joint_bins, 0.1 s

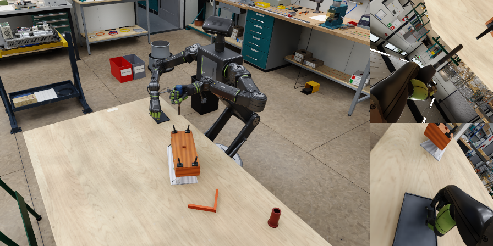R joints 53 44 -72 105 68 -49 -9, 443 -80 12, 1 3 -100, 43 90 4, 1, tips 18 35 106, 18 59 108, 7 43 74, -10 40 66, -22 39 60. L joints 85 70 -79 136 18 -61 -15, 520 263 337, 85 51 -11, -49 86 15, 0, tips 16 -43 124, 17 -52 123, 6 -42 78, -10 -39 74, -22 -37 72. Torso joints 369. Base. Camera 1194 1400 1103, -45 -69 -56, -84 54 2

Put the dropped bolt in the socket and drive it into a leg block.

127 128 128 127 128 129 127 4 128 128 128 128 128 128 128 128 128 128 128 128 128 128 128 128 128 128 128 128 128 128 0 128 128 128 128 128 128 128 128 128 128 128 128 128 128 128 128 128 128 128
